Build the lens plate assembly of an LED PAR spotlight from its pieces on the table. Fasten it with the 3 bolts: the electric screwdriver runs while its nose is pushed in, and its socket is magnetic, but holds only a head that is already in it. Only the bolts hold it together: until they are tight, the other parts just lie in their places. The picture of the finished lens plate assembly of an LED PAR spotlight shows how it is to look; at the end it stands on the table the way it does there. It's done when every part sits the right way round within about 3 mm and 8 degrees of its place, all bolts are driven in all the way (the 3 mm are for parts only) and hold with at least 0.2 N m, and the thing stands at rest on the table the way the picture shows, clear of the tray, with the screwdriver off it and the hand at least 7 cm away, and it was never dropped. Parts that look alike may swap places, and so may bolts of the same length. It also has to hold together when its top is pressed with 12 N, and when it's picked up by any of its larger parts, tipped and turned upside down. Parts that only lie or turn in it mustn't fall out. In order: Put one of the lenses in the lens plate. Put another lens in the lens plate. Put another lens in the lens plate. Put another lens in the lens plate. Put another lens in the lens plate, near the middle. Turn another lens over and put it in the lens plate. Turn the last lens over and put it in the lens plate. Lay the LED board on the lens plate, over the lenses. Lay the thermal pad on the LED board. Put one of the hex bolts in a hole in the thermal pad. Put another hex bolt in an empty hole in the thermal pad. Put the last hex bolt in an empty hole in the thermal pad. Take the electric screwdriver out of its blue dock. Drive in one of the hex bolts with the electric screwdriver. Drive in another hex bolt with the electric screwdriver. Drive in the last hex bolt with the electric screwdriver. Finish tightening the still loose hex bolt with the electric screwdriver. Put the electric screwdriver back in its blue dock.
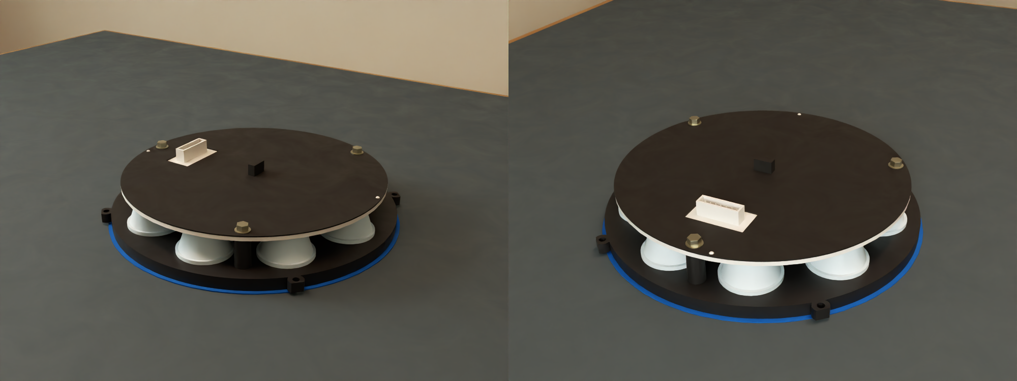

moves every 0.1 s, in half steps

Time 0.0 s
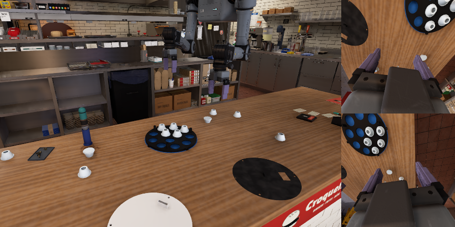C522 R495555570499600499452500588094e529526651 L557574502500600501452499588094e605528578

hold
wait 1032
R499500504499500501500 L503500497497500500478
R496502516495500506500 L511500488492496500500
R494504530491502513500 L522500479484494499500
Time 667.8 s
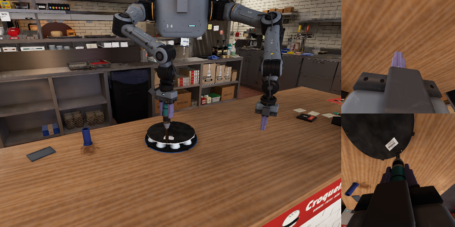C522 R492594482500600501581500442036e439491518 L611609476499600500412499547000e623489530

R504498501
R503498503
R502498504
R499500504
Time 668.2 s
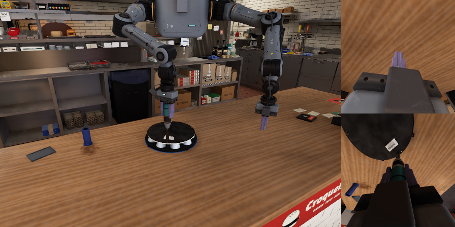C522 R493594482500600501581500441036e440491519 L611609476499600500412499547000e623489530

R496500502
R494500500
R496500499
R498500496
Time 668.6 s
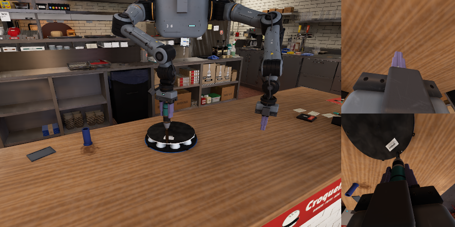C522 R492594482501600501581500441036e439491519 L611609476499600500412499547000e623489530

R501502496
R504502498
hold
R503502503
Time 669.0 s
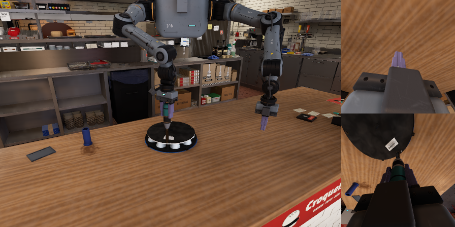C522 R493594482500600501581501441036e440491518 L611609476499600500412499547000e623489530

R502502504
R500504506
R497504503
R497502500
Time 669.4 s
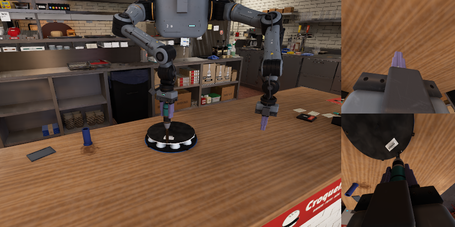C522 R493594482501600501581500441036e439491519 L611609476499600500412499547000e623489530

R499502499
R500504497
R501504499
R503504500
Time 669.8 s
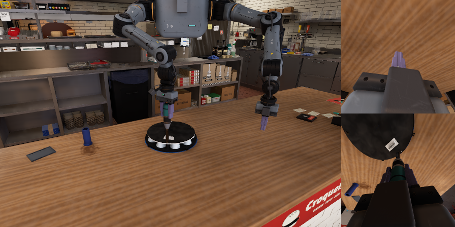C522 R493594482500600502581501442036e440491519 L611609476499600500412499547000e623489530

R504504501
R503504503
R500504506
R497504506e494496500
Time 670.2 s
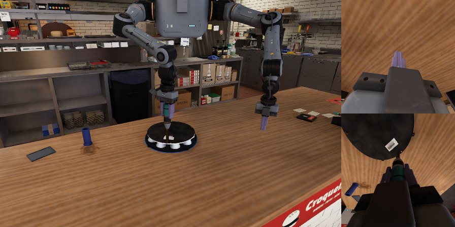C522 R493594482500600501581500441036e440491519 L611609476499600500412499547000e623489530

R494504503
R494504500
R496506499
R499506499
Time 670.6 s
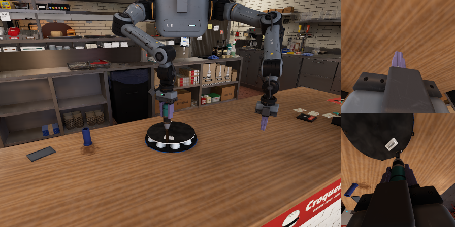C522 R492594482501600501581500441036e439490519 L611609476499600500412499547000e623489530

R501506501
R507504504
R506504505
R502506504
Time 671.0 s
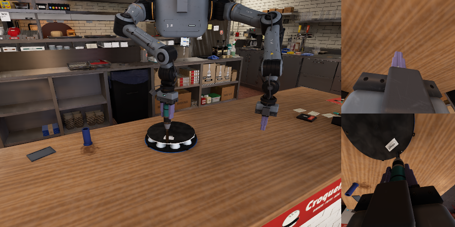C522 R493595482500600501581501442036e441491518 L611609476499600500412499547000e623489530

R499502501
R499500499
R499502499
R500504500
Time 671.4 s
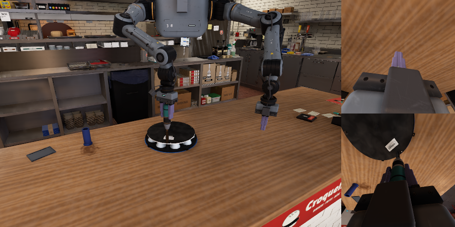C522 R493595482500600501581500441036e440491519 L611609476499600500412499547000e623489530

hold
R500504500
hold
hold
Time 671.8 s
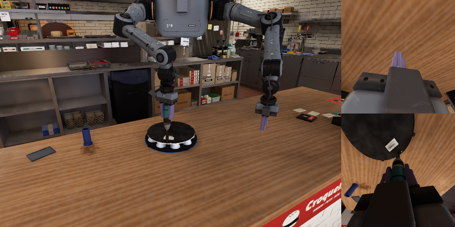C522 R493596482500600501581501441036e440491519 L611609476499600500412499547000e623489530

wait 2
R500506500
R500508500
R500508500
R500508500
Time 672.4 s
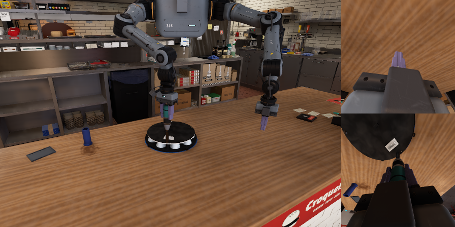C522 R493596482500600501582501443036e441491519 L611609476499600500412499547000e623489530

R500508500
R500508500
R500510500
hold
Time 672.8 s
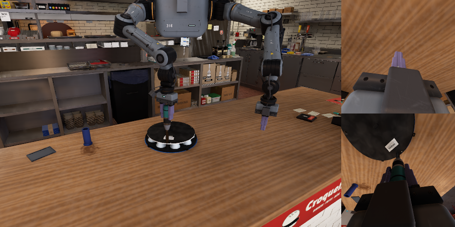C522 R493596482500600502581501442036e441491519 L611609476499600500412499547000e623489530

hold
hold
hold
hold
R500508500
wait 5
Re491536513
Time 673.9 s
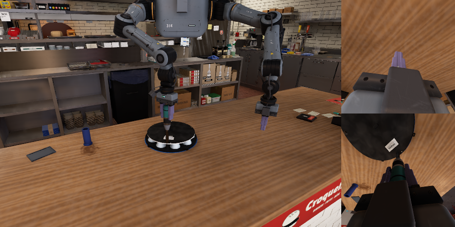C522 R493596482500600502581501442036e441491519 L611609476499600500412499547000e623489530

hold
R499510501
hold
hold
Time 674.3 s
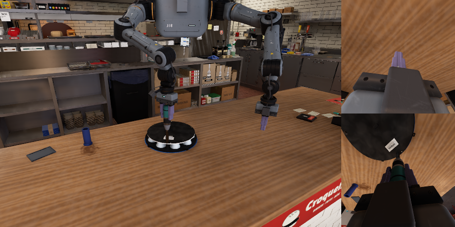C522 R493596482500600502581501442036e440495520 L611609476499600500412499547000e623489530

hold
hold
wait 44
R500502500
R499492501
